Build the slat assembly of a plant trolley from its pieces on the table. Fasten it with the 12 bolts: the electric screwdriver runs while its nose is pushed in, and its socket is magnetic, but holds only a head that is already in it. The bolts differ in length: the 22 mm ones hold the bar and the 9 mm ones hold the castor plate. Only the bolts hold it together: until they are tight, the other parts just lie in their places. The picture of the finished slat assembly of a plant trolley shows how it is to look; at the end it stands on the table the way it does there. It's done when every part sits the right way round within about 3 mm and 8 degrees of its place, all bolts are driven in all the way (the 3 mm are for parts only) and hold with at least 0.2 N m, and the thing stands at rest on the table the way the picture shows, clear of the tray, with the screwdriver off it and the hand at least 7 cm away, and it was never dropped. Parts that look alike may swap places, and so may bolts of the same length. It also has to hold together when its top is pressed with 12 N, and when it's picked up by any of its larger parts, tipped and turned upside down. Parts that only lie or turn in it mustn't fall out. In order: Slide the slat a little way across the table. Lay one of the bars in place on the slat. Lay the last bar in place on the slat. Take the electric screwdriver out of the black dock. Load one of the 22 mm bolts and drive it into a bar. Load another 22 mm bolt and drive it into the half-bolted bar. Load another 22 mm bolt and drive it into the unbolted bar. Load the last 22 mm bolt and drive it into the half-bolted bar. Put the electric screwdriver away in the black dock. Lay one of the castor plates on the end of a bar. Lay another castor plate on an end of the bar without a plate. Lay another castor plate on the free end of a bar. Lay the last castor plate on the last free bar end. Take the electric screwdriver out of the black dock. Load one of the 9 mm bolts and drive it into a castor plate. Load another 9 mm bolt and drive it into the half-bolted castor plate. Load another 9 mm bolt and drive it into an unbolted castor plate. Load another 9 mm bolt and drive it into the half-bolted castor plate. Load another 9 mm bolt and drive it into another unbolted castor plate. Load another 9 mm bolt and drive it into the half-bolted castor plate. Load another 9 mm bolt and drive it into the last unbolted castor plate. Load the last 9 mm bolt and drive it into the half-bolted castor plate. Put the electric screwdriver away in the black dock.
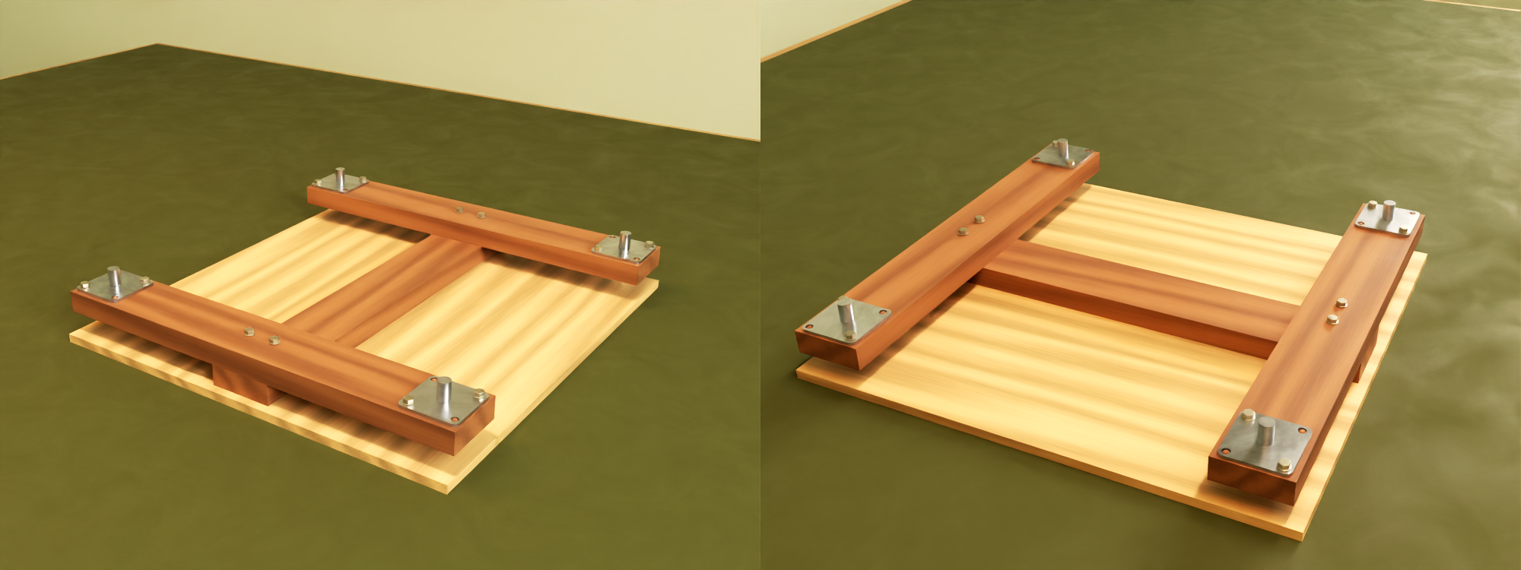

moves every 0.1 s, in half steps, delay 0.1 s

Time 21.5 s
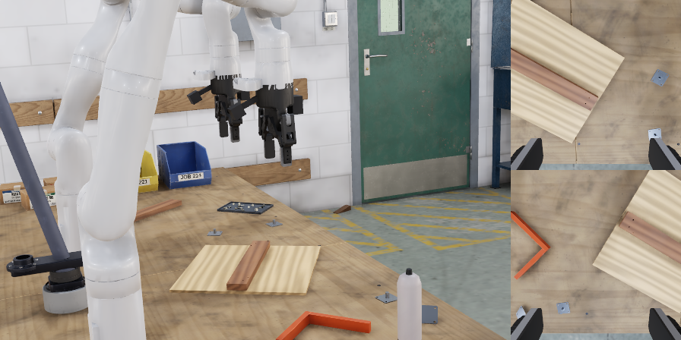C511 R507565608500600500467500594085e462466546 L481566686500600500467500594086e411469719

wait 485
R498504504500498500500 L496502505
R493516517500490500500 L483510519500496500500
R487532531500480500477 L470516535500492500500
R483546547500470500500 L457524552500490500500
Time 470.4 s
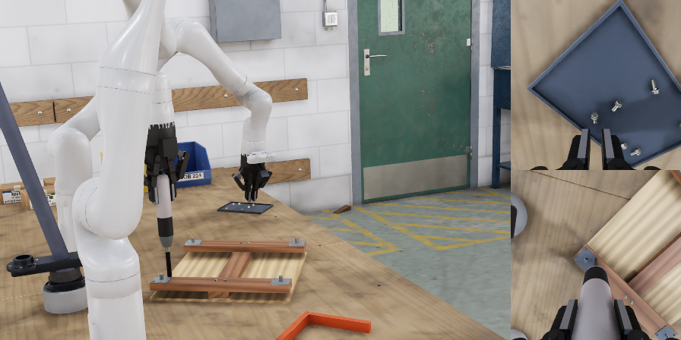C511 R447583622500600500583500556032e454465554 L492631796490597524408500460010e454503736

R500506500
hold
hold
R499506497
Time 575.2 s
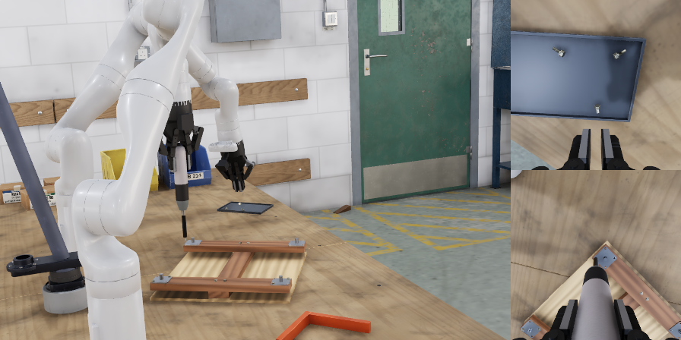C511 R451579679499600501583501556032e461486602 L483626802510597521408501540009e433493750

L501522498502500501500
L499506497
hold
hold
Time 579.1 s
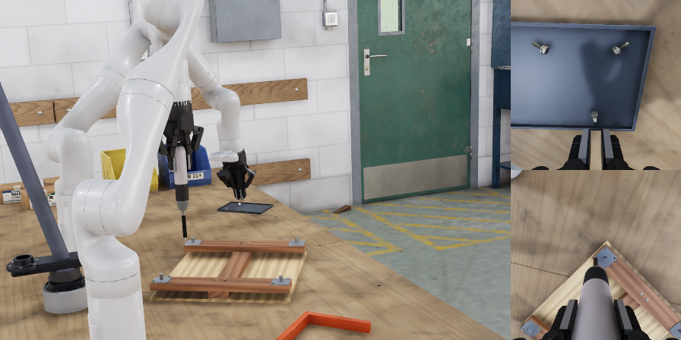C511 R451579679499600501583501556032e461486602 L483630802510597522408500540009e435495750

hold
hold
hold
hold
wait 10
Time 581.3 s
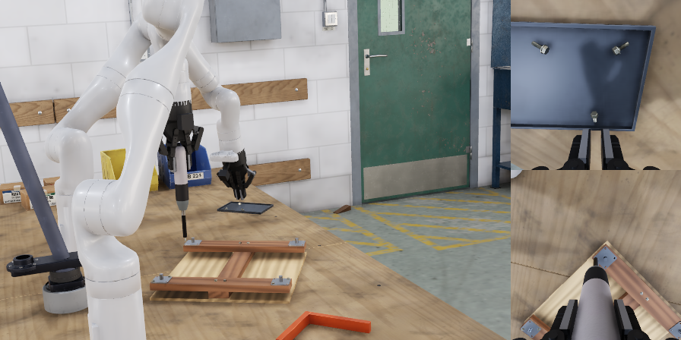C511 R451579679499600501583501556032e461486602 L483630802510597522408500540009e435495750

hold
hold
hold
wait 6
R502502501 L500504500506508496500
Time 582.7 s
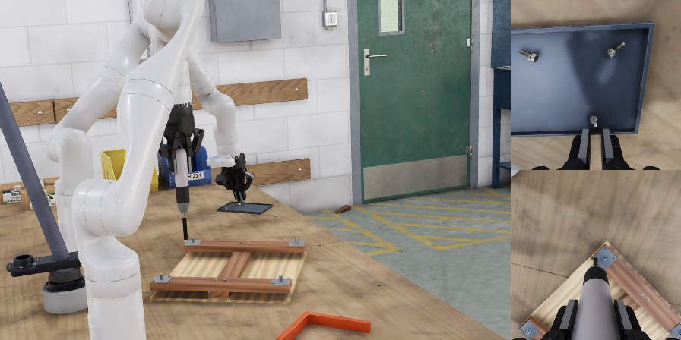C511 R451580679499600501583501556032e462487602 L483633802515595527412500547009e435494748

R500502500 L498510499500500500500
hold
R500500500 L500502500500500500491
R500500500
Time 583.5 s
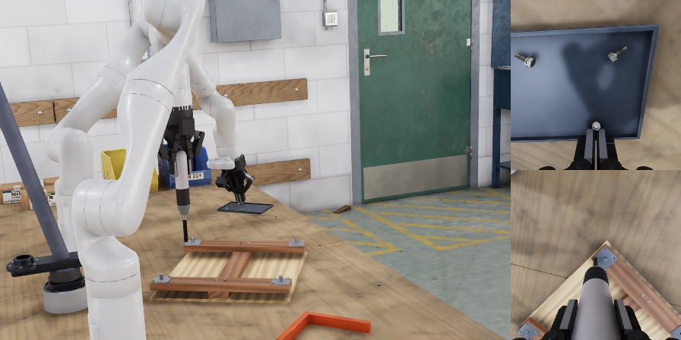C511 R451581679499600500583501556032e462487602 L483634802515595527412500547001e436495749

hold
hold
hold
hold
hold
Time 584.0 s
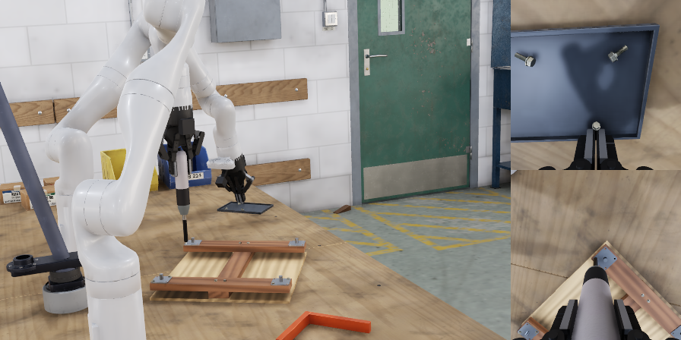C511 R451581679499600501583501556032e462487602 L483634802515595527412500547001e436495749

hold
hold
hold
hold
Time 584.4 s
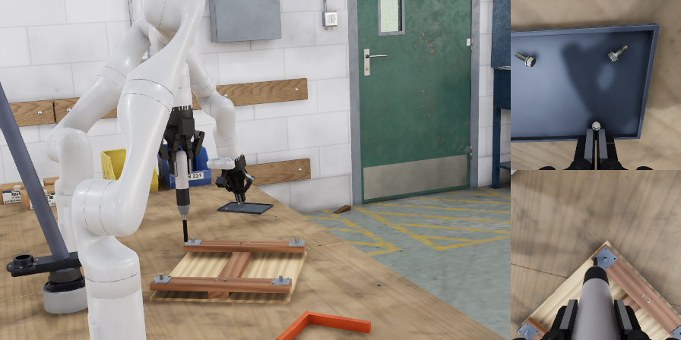C511 R451581679499600501583501556032e462487602 L483634802515595527412500547001e436495749

hold
R500500500 L500504500500500500514
R499504497 L500504500500500500504
R499506497
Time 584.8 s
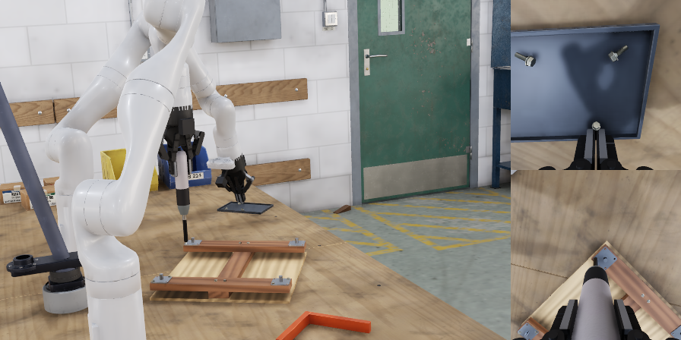C511 R451582679499600501583501556032e462487602 L483634802515595527412500547001e436495749

R501506498
R501508498 L497500501
R501510498 L497494501
L497488501
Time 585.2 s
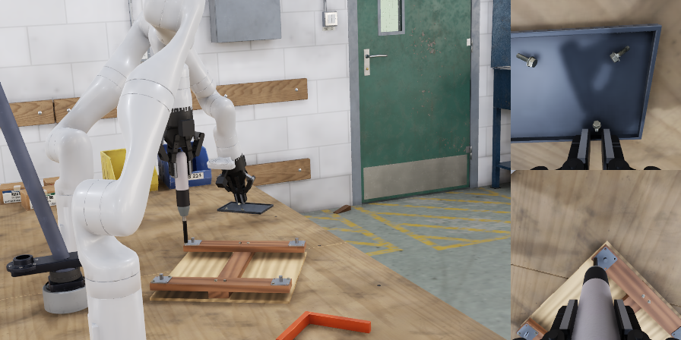C511 R451582679499600501583501556032e462487602 L483633802515595527412500547010e436495749

L502482501
L503486499
L500492500
hold
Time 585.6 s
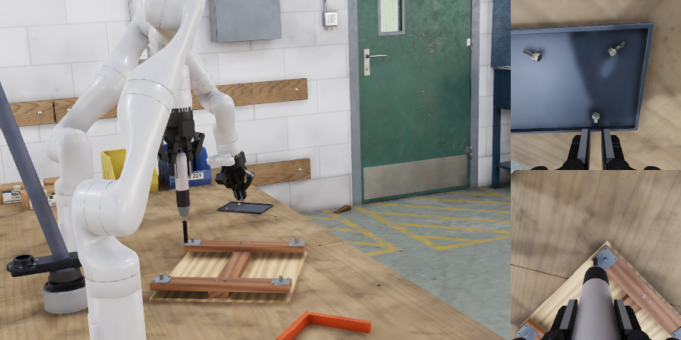C511 R451582679499600501583501556032e462487602 L483631802515595527412500547010e435493748

hold
hold
hold
R501510498
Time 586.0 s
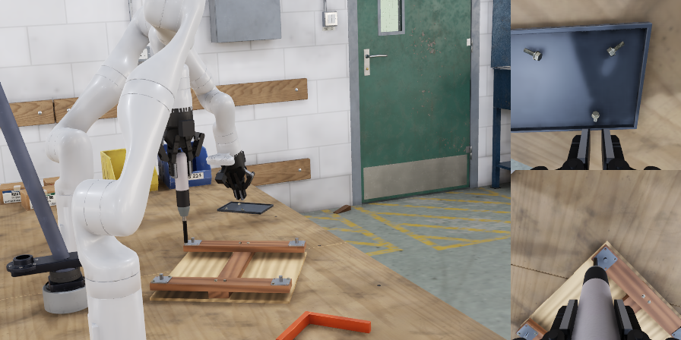C511 R451582679499600501583501556032e462487602 L483631802515595527412500547010e434493748

hold
R499510497
hold
hold
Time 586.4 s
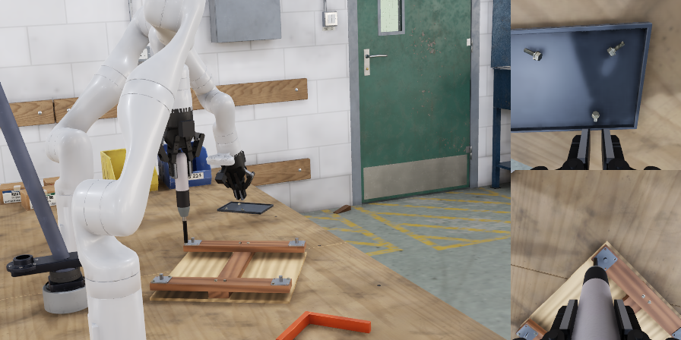C511 R451583679499600501583500556032e462487602 L483631802515595527412500547010e434493748

hold
hold
hold
hold
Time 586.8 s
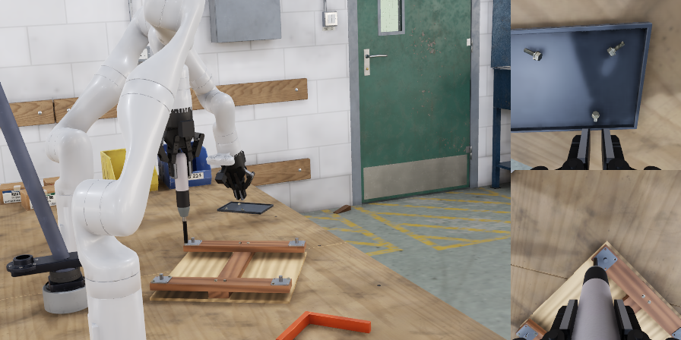C511 R451583679499600501583500556032e462487602 L483631802515595527412500547010e434493748

R501510498
hold
hold
hold
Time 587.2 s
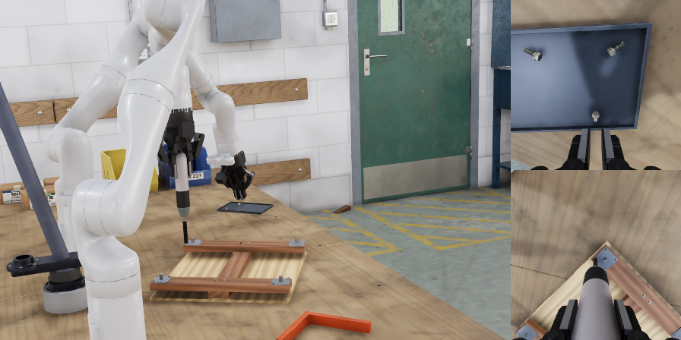C511 R451583679499600501583500556032e462487602 L483631802515595527412500547010e434493748

hold
hold
R501510498
hold
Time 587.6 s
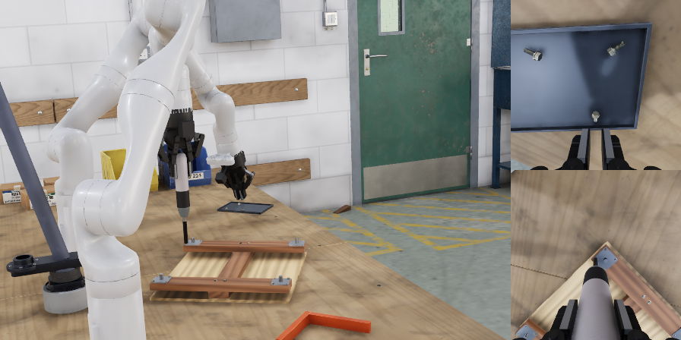C511 R451583679499600501583500556032e462487602 L483631802515595527412500547010e434493748

hold
hold
hold
hold
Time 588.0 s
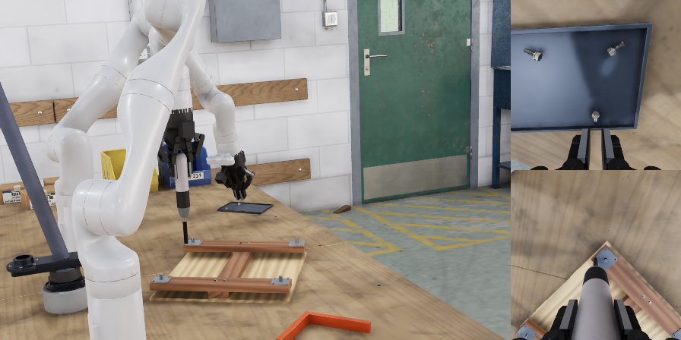C511 R451583679499600501583500556032e462487602 L483631802515595527412500547010e434493748

R499510497
hold
hold
hold
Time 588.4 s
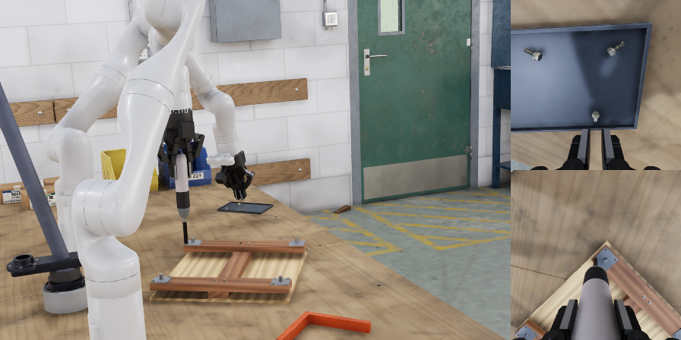C511 R451583679499600501583500556032e462486601 L483631802515595527412500547010e434493748

R501510498
hold
hold
hold
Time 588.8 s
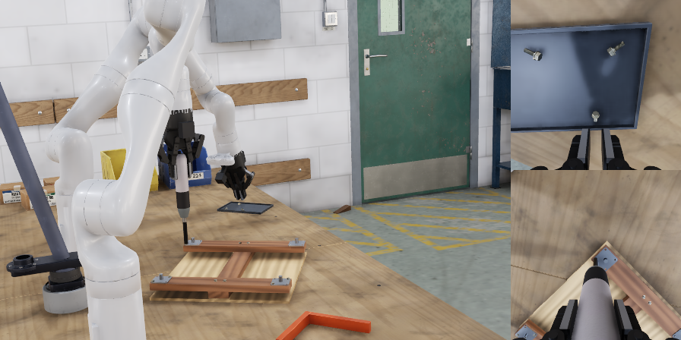C511 R451583679499600501583500556032e462487602 L483631802515595527412500547010e434493748

hold
hold
hold
R501510498
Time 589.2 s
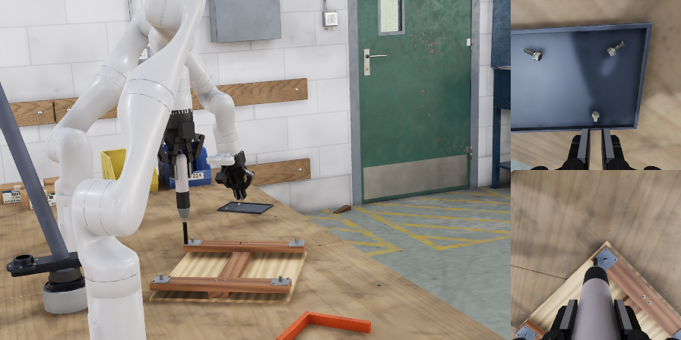C511 R451583679499600501583500556032e462487602 L483631802515595527412500547010e434493748

hold
R501510498
hold
hold
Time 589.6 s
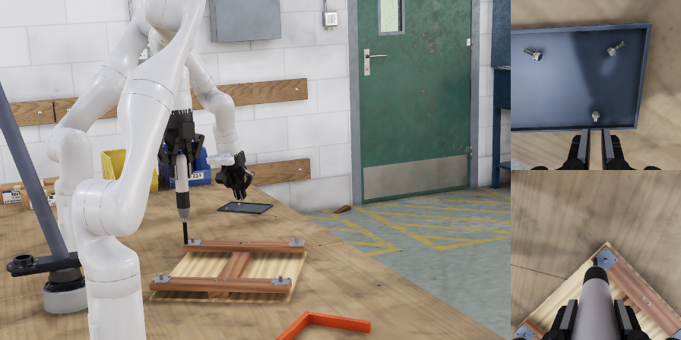C511 R451583679499600501582500557032e462487602 L483631802515595527412500547010e434493748

hold
hold
R501510498
hold
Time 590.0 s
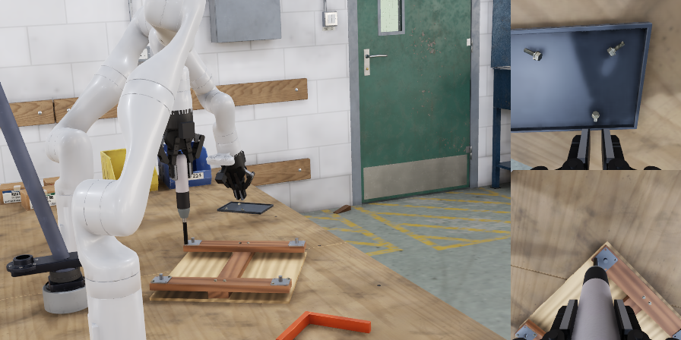C511 R451583679499600501583500556032e462487602 L483631802515595527412500547010e434493748

hold
hold
hold
hold
